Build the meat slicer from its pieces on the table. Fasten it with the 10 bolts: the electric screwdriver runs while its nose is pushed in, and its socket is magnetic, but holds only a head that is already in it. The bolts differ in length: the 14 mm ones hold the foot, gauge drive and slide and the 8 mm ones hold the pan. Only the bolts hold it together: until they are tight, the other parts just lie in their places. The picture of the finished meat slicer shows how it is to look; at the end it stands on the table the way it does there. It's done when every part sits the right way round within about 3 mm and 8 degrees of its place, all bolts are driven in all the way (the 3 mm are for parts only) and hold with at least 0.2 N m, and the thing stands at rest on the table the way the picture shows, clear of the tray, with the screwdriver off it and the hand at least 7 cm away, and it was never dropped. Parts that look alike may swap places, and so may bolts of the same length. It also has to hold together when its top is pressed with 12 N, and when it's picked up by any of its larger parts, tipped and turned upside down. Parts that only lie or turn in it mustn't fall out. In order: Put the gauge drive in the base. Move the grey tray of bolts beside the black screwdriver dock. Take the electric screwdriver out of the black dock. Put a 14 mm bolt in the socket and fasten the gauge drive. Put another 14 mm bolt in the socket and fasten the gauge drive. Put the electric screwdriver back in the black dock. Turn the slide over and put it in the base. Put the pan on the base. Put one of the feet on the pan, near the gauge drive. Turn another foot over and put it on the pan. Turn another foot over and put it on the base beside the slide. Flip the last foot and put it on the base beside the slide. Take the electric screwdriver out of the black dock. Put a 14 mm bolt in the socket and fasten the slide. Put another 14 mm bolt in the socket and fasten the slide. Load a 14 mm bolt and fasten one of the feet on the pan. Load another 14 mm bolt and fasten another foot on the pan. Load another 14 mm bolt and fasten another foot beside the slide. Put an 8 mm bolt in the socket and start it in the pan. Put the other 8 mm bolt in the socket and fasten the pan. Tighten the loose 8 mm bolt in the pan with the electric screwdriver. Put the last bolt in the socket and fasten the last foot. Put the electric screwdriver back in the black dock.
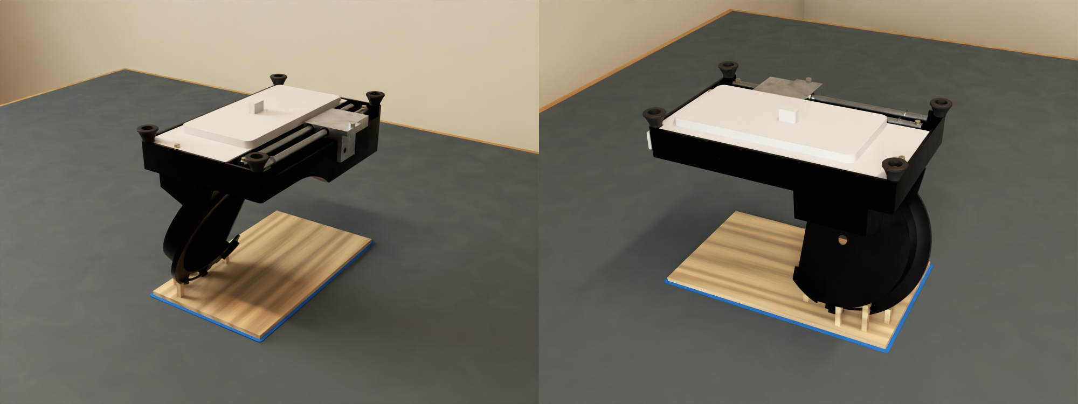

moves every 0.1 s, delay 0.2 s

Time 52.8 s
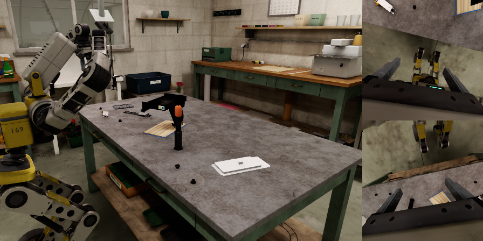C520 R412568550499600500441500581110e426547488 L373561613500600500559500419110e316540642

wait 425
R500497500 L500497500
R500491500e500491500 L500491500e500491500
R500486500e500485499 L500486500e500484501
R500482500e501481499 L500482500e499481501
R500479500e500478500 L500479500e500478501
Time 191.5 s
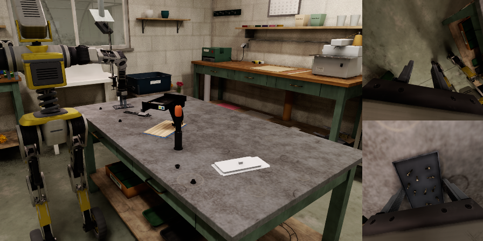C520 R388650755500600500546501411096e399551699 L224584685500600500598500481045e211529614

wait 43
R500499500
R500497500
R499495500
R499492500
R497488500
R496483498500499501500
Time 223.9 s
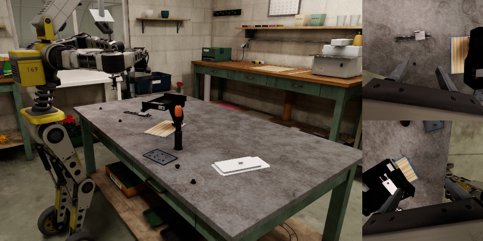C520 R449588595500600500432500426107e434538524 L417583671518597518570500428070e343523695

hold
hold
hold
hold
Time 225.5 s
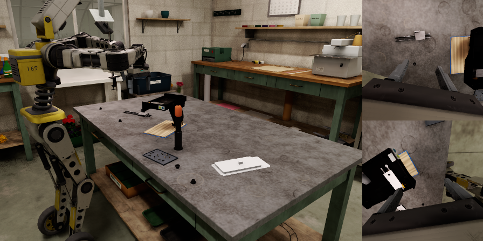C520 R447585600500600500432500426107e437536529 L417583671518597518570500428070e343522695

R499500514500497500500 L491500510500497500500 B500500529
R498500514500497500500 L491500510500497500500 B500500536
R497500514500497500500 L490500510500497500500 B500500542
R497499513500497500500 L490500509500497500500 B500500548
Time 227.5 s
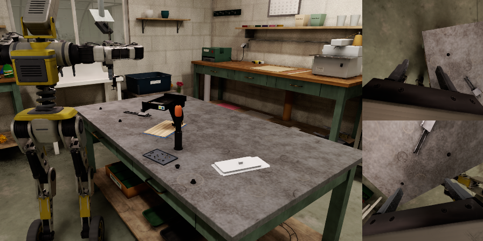C520 R377585705499600499532499405107e433537661 L300583714494597525597500526070e240522668

R506500498500501500500 L506500502 B500500567
R507500497500502500500 L507500502500502500500 B500500563
R508500498500502500500 L507500502 B500500558
R509500498500502500500 L507500503500502501500 B500500552
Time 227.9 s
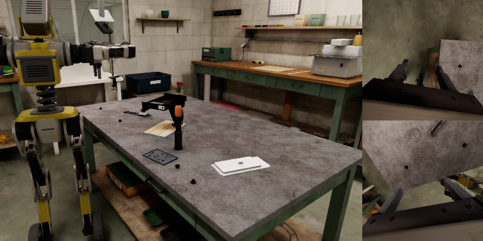C520 R353585714500600500551500414107e417537682 L276583707489597523589500546070e227521648

R510500498500503500500 L509500505500503501500 B500500546
R511500498500503500500 L510500505500503500500 B500500540
R512500499500502500500 L510500506500502500500 B500500534
R512500499500502500500 L511500506500503500500 B500500527
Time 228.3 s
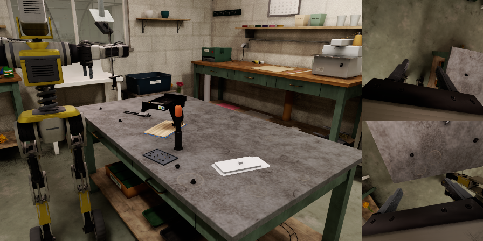C520 R337585717500600500561500421107e405537694 L261583700485597521582500557070e222521634

R513500499500503500500 L511500507500503500500 B500500519
R514500498500504500500 L512500507500503500500 B500500511
R515500499500504500500 L513500507500503500500 B500500505
R514500499500503500500 L512500507500503500500
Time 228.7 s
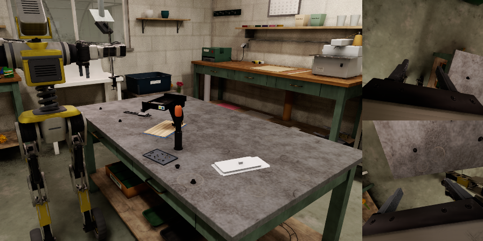C520 R331585718500600500565500424107e401537699 L257583697484597520580500560070e222522628

R510500499500502500500 L508500505500503500500
R506500499 L505500503
R503500499
hold
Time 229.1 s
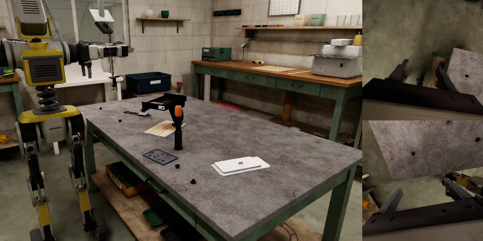C520 R336585717500600500562500422107e405537696 L261583699485597521582500557070e225523630

hold
L500500500
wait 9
B498500500
B493500500
B485500501
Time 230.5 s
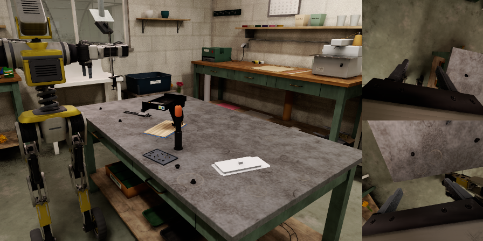C520 R337585717500600500562500421107e405537695 L261583699485597521582500557070e226523631

L500499499 B477500501
R500499499 L500499498 B470500501
B463500502
R499500500 B457500502
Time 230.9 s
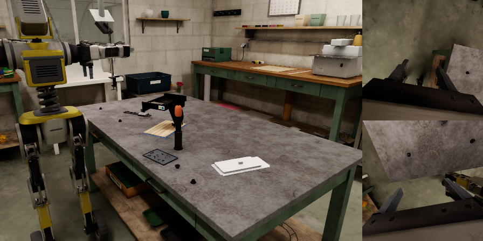C520 R341585711500600500562500422107e408537691 L265583693485597521582500557070e229523626

L499499499 B451500502
B446500503
B442500503
L500500499 B438500503
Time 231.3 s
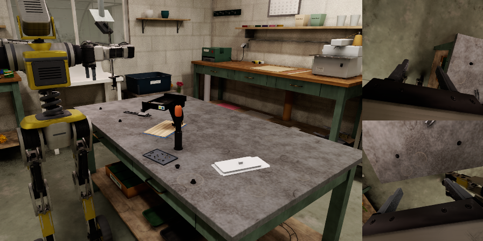C520 R351585695500600500563500422107e418537676 L276583676485597521582500558070e239523610

L500500500500499500500 B435499503
B432499503
R500500500500499500500 B431500503
R499500499 L500500499 B430500504
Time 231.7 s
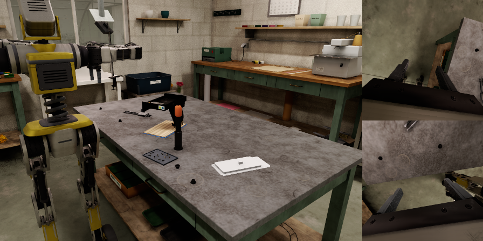C520 R366585672500600500563500423107e433537655 L291583653485597521581500559070e255523586

L499500499 B430500504
R499500500 B431500503
B433500503
R500500501 B435500503
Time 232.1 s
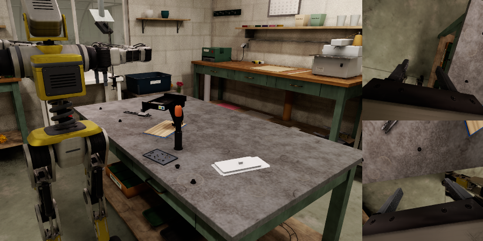C520 R383585647500600500565500424107e450537631 L308583626485597520580500560070e273523560

B438500503
R501500500 B442500503
L501500501 B447499503
R500500501 B452499502
